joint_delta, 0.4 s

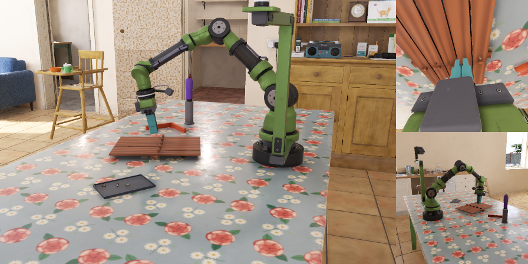R joints 18 45 34 84 -51 82 -24, 454 26 65, -17 -6 -98, 38 -92 -1, 6. Camera -163 1224 426, 33 -90 -27, -94 -35 0

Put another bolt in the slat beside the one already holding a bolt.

R492521484488493501510499
